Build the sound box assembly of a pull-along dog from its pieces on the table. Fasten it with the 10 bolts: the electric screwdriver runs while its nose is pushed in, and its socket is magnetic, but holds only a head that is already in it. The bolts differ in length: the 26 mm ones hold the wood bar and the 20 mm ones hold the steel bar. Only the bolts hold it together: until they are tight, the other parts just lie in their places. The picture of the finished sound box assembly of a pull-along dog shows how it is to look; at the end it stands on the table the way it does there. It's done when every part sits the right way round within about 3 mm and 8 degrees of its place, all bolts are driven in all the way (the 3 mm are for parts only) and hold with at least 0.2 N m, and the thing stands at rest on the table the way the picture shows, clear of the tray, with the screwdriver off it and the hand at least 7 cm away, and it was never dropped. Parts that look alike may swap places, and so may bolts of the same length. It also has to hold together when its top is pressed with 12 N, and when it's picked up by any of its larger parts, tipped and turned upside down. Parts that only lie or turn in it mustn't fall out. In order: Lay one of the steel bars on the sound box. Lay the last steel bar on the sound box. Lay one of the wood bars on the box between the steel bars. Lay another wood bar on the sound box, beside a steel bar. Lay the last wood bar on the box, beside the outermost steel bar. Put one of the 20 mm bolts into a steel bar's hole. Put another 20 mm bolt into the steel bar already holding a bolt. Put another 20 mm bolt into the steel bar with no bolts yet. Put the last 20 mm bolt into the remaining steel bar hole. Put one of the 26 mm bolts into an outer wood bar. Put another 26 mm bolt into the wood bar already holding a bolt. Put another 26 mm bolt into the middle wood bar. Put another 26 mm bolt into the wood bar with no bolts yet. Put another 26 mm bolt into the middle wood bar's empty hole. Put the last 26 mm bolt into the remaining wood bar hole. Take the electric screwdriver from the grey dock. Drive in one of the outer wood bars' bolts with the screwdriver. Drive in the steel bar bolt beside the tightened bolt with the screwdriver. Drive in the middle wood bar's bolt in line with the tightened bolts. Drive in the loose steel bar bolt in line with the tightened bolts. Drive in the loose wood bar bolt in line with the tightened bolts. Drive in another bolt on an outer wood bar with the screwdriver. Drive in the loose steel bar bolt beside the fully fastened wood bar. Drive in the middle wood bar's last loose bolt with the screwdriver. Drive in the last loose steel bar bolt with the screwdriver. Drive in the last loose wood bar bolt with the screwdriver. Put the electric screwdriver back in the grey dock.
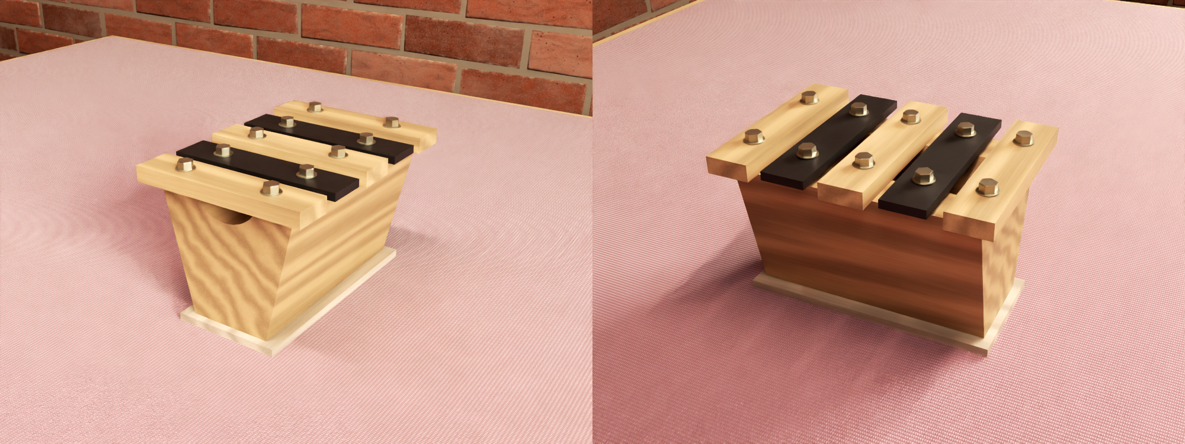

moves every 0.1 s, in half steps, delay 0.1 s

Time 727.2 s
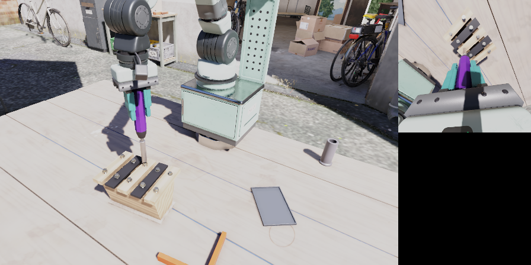C532 R468579396500600500417500445028e500472453

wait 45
R500500500
R502504500e492502502
R502506498
R502506500
R502504498
R502504500
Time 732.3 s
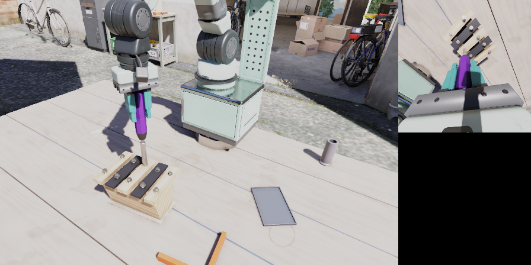C532 R469580395500600500417500445028e499472453

R500504500
R500506500
R500506500
R502506500
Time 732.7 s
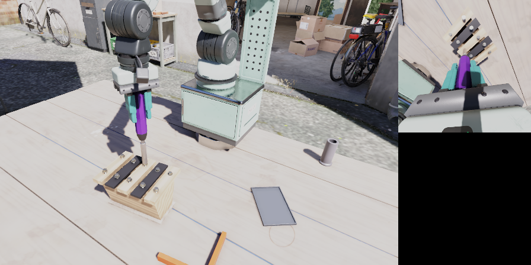C532 R469580395500600500417500445028e499472453

hold
R500506500
hold
R500508500
hold
